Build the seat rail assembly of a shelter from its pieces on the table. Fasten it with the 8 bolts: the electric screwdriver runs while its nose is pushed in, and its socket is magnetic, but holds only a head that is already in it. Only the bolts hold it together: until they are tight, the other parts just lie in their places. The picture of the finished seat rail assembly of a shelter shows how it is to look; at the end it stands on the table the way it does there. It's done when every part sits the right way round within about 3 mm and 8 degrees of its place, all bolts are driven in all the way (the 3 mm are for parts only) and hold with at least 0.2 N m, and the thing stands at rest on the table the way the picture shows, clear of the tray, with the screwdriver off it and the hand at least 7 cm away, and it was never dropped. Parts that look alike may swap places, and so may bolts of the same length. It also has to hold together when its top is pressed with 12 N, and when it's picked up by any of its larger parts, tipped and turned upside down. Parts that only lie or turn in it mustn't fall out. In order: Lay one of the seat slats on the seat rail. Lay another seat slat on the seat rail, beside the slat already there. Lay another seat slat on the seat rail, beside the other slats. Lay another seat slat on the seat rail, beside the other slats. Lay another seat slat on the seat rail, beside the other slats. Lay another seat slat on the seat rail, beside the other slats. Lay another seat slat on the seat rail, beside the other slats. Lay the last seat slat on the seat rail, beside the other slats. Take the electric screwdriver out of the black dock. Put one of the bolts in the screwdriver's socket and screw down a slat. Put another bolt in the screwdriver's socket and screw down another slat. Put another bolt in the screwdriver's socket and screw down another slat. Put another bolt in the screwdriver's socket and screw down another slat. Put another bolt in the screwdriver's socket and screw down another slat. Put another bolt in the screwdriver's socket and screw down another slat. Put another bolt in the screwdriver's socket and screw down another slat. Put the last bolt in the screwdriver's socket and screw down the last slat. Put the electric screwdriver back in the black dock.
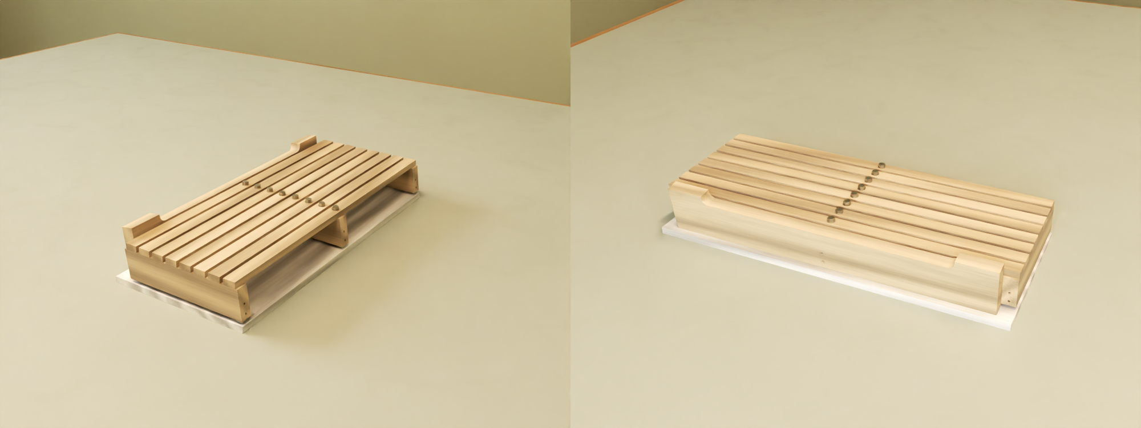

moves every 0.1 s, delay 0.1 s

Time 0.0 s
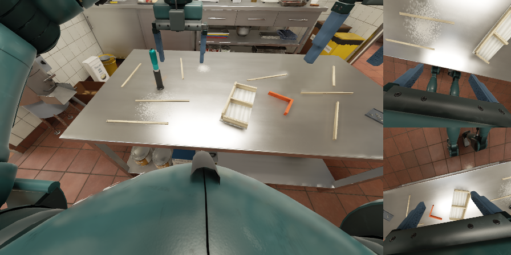C552 R572530312499600499400499508110e609482247 L492548350500600499600500492110e430513313 E504552

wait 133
L502500499500499499500
L504500498499498497500
L508501496498497494500e496500499
L511501495497496491500
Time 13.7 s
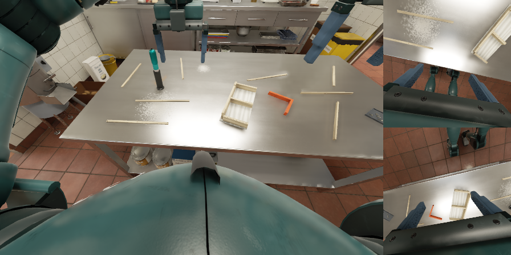C552 R572530312499600499400499508110e609482247 L493548350503600498600496494110e430514313 E504552

L515499492496494489500e493499498
L518498490494492487500e491497497
L521496488492491484500e489498497
L523493486490489482500e487500497
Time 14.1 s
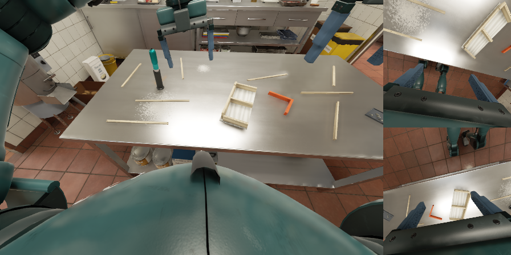C552 R572530312499600499400499508110e609482247 L500547346521598493598480505110e427513312 E504552

L526489485488486480500e486500496
L527484484485483479500e485500496
L527480483482482477500e484500495
L527473485478480476500e483500494
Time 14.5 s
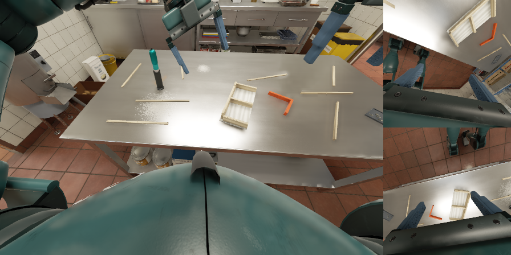C552 R572530312499600499400499508110e609482247 L511542339551584483584456531110e421513311 E504552

L525467488474477476500e482501494
L522461492470476476500e481501493
L517457497466474475500e480502492
L511454505462473475500e479502491
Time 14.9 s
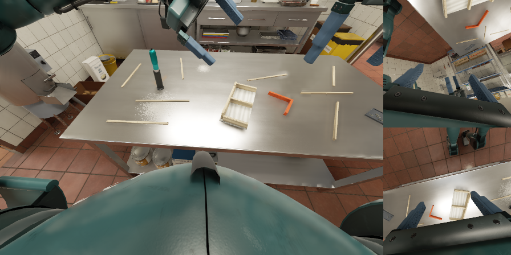C552 R572530312499600499400499508110e609482247 L521527334582552478549453574110e414513308 E504552

L504454514458472475500e479502490
L497456523454472476500e480502490
L489460531451472476500e480502489
L482465537449473476500
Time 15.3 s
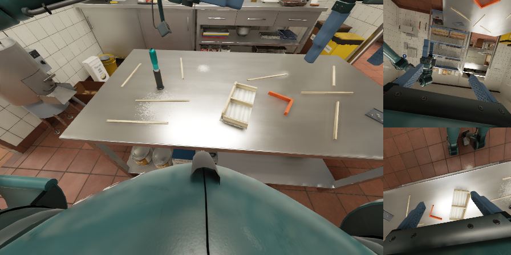C552 R572530312499600499400499508110e609482247 L522508341599510497502503600110e406513304 E504552

L477472541448474476500e484499489
L473479542447475476500
L471486540447476477500
L470494536448478477500
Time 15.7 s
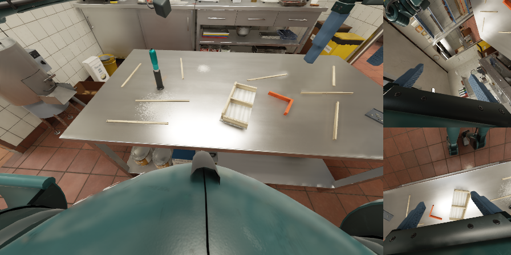C552 R572530312499600499400499508110e609482247 L512497359592489537483575564110e399512299 E504552

L468501531449478477500e493489489
L467511526450478478500
L466521518451478479500e493490489
L464528511452477480500
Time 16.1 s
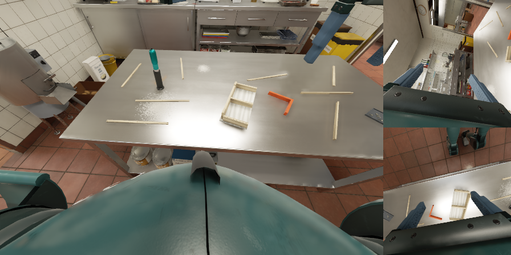C552 R572530312499600499400499508110e609482247 L498499372573503568504600492110e395508295 E504552

L460534505454475481500e491492487
L452538499456474484500
L446539492460473487500e485497482
L441538486464474490500
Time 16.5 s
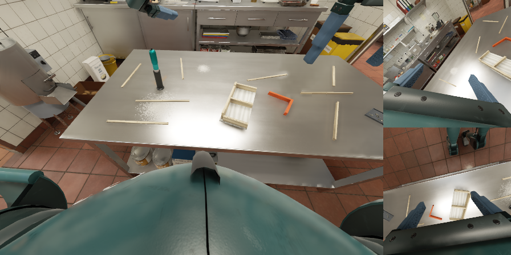C552 R572530312499600499400499508110e609482247 L480514373550536579542569441110e391505289 E504552

L441535481468476493500
L443533476471478494500e482506479
L449530472474481496500
L456526470476483496500
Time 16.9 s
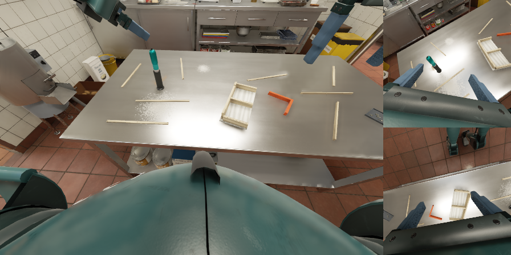C552 R572530312499600499400499508110e609482247 L455529364530566568570534437110e383507280 E504552

L463523470478486497500
L469520471480489497500
L475517472483491498500
L480513475486493498500e493505488
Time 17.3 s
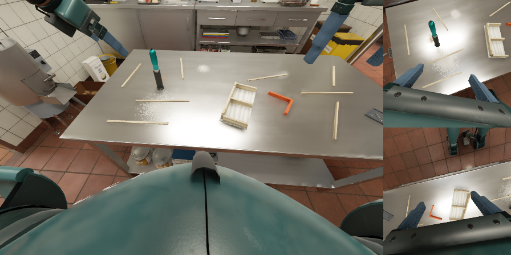C552 R572530312499600499400499508110e609482247 L440539351522584550583511445110e376512273 E504552

L485509479488494499500
L489507484491496499500
L493505489494498499500
L496503494497499500500
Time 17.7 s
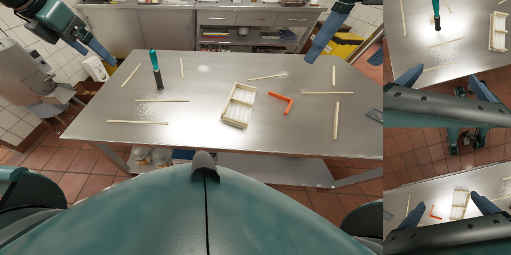C552 R572530312499600499400499508110e609482247 L434542343521590538587501450110e374514269 E504552

hold
hold
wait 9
R499500499500501501500
R497500499500503504500
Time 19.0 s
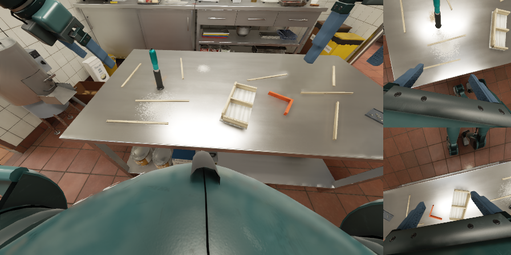C552 R572530312499600499400499508110e609482247 L434543342521591536587500451110e373515268 E504552

R495499498501506506500e502500494
R493498497501508508500
R490497497501510510500e502500490
R488496497501512513500e503500488
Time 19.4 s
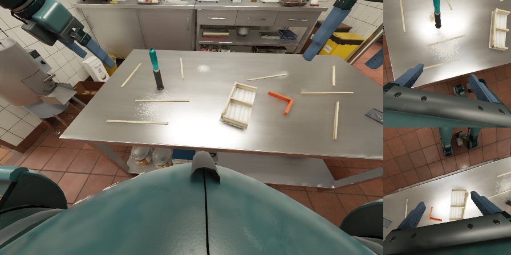C552 R570530312492600501402492515110e610482245 L434543342521591537587500451110e373515268 E504552

R486494497500514516500e504501486 L500500500
R485491497500516518500e506503485
R484489498499518520500e506504483
R482485499499520523500e507505482
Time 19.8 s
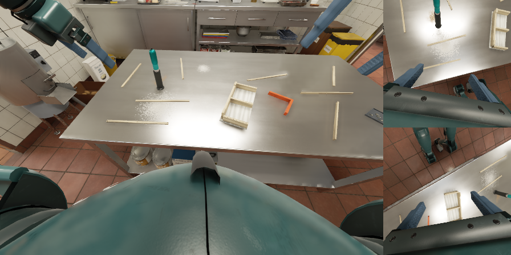C552 R564527310470595505411470534110e612483239 L434543342521591537587500451110e373515268 E504552

R482480500497522526500e508507480
R483475502496524529500e508508479
R485470504494525532500e509510478
R488465505492526535500e509512478
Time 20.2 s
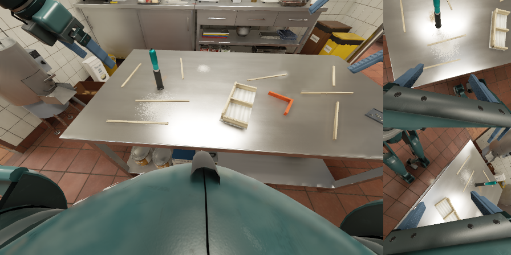C552 R557519310441579517443444561110e615485231 L434543342521591536587500450110e373515268 E504552

R493460507489527538500e509514478
R500456509486526541500e509516479
R507453511484525544500e510517480
R516453512482524547500e510520480
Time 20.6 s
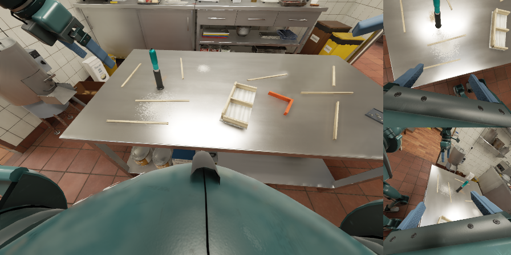C552 R554503313417542536505441581110e618491222 L434543342521591536587500451110e373515268 E504552

R525454513479522549500
R534459514476520553500e510524483
R541465515473517555500
R547476515471513557500
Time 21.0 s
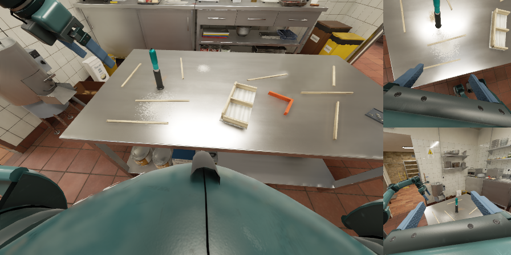C552 R564483319419495559559493580110e623500214 L434543342521591536587500451110e373515268 E504552

R550487516470510559500
R550501518468507561500
R546515518466503561500
R538529518465499561500
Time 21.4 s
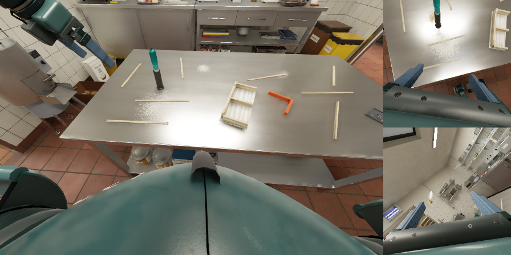C552 R584477325449468580539574555110e627511210 L434543342521591536587500450110e373515268 E504552

R527541518463497561500
R514551517461494561500e508528506
R502556514461493556500e509529510
R493553512465493546500e508527514
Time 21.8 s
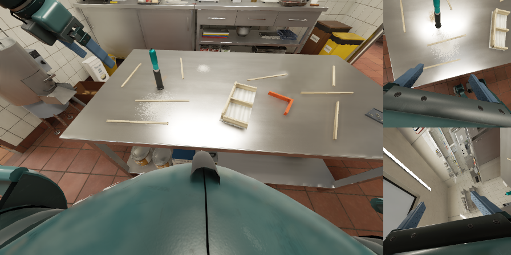C552 R596491332470477593467594513110e630521210 L434543342521591536587500450110e373515268 E504552

R491547512470495533500e507522518
R490540512474497522500e506518522
R488535512476497516500
R485532510477497512500
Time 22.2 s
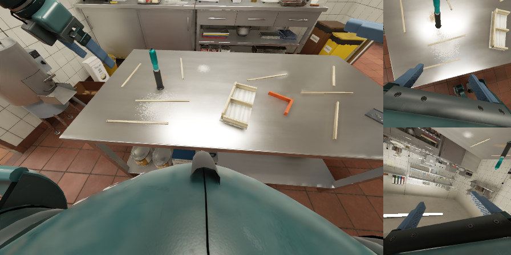C552 R593514338467508594419548468110e633531217 L434543342521591537587500451110e373515268 E504552

R482530508478497510500
R481528505478497507500
R481525502478498505500e501502526
R482522500479499503500e500495524
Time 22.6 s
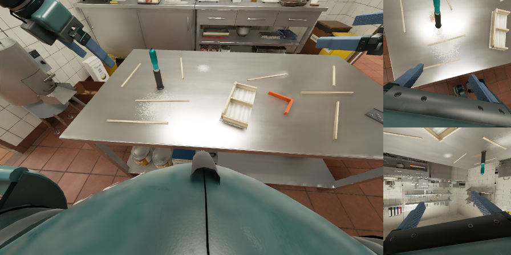C552 R586527342460532586415521452110e634534228 L434542342521591537587500451110e373515268 E504552

R483520497480499501500e499491522 Le500500500
R486520495480500499500
R488516493479501498500e497485522 L500500500499500500500
R490512492479502496500e496479520 Le501499500
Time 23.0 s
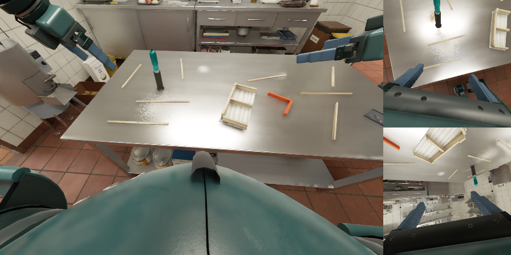C552 R579537341458553573415505447110e634534237 L433544342520591536587500451110e373515268 E504552

R494512491483503495500
R499508490484504494500e495483513
R500505490486504494500
R502505490488504494500e496483508
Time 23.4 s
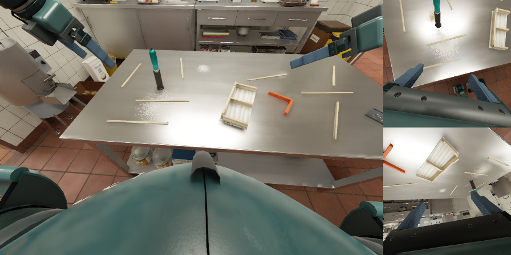C552 R576541337464573558413497451110e632526244 L434543342521591536587500451110e373514268 E504552

R504504491489504494500
R505502492490505494500e496485505
R505502492491505495500
R505499493493504495500e496488502 L500500500
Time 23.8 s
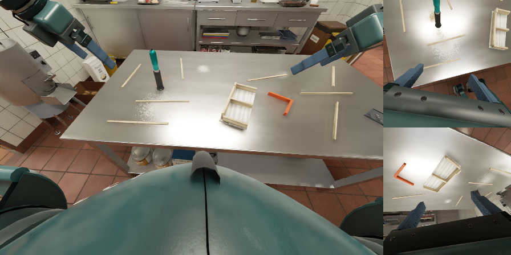C552 R578543333475585547410497457110e631520247 L433543342521591536587500451110e373515268 E504552

R505499494495504496500
R505499495496503497500
R504500496496502497500
R503500497497502498500e499493500
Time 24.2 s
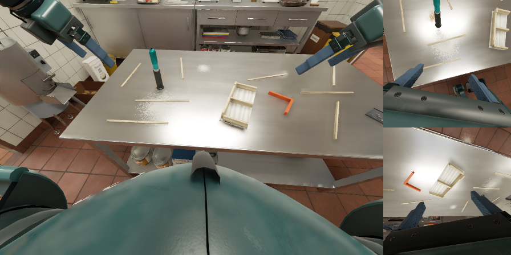C552 R580542331482590541407499463110e629516248 L434542342521591536587500451110e374514268 E504552

hold
hold
hold
R500500500
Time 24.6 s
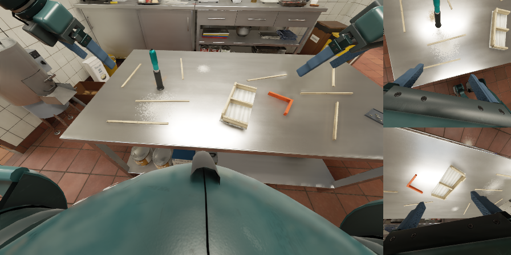C552 R581543330485591539407499465110e629515248 L434543342521591536587500451110e373515268 E504552

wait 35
E501498
E512485
E526467
E535456
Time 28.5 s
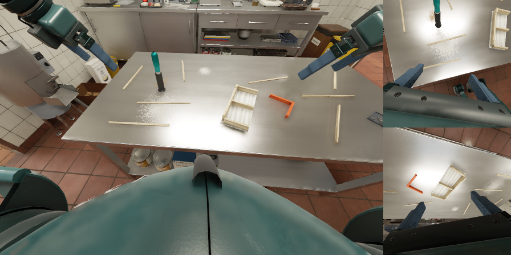C551 R583543328485591539406499467110e629515245 L436544343521591535586500449110e374515271 E506551

E529463
hold
hold
hold
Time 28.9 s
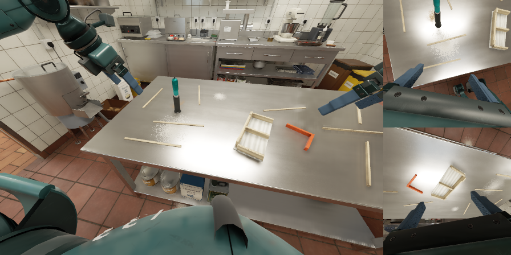C542 R594546316490591541403499477110e630518228 L449547347525591533579500439110e380518283 E512542

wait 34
E499500
E485500
E457500
E422500
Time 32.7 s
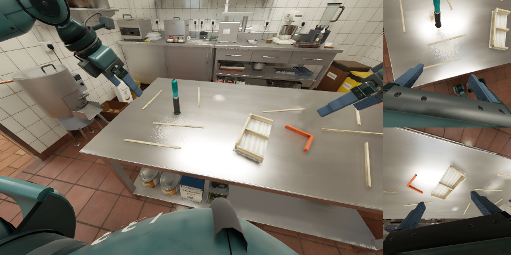C542 R591546318489591540403499475110e630519231 L446547346524591533581500441110e378518280 E511542

E392500
E375500
E374500
E391500
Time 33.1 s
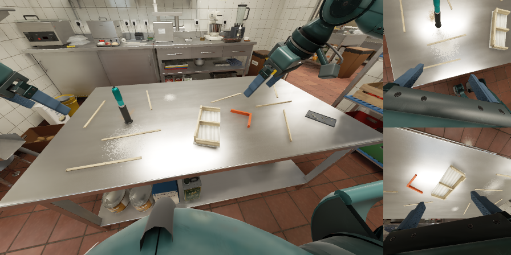C542 R544546349473591532423499436110e616519287 L401547312508591541598500481110e368518223 E485542

E423500
hold
hold
hold
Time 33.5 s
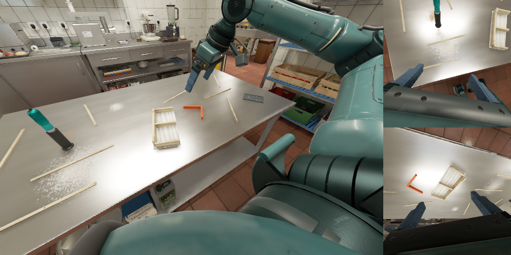C542 R503546357464591521448499415110e591519322 L379547276494591541599500514110e376518182 E467542

hold
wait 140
B500500503
B500500515
B500500532
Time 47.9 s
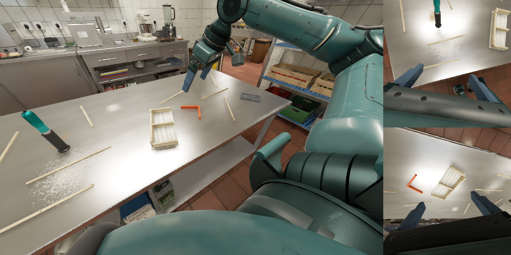C542 R502546357464591521449499414110e590519323 L379547275494591541599500515110e377518180 E466542

B500500549
B500500559
B500500561
B500500555
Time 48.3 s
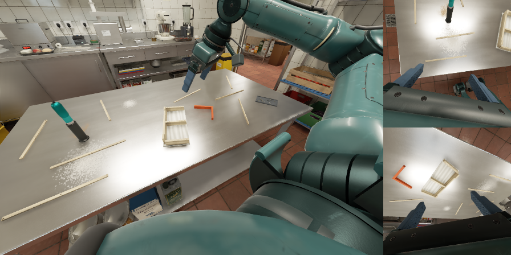C542 R502546357464591521449499414110e590519323 L379547275494591541599500515110e377519180 E466542

B500500543
B500500526
hold
hold
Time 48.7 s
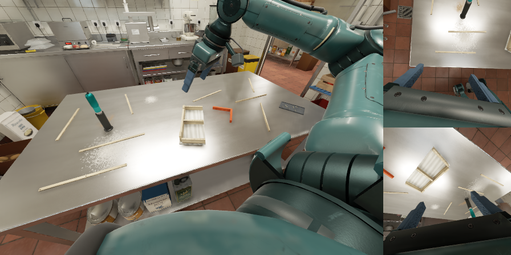C542 R502546357464591521449499414110e590518323 L379547275494591541599500515110e377519180 E466542

hold
hold
hold
hold
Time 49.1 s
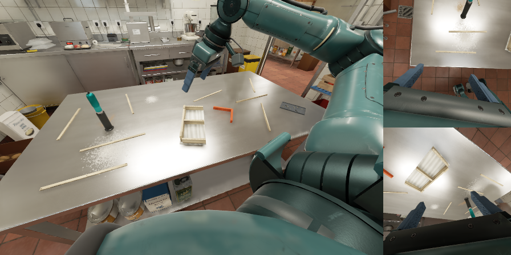C542 R502546357464591521449499414110e590518323 L379547275494591541599500515110e377519180 E466542

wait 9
E504500
E523500
E554500
E589500
E615500
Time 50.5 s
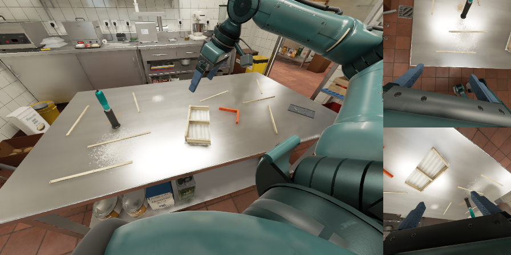C542 R512546356466591524442499419110e597519315 L383547285497591541600500507110e373518190 E471542

E627500
E621500
E598500
E563500
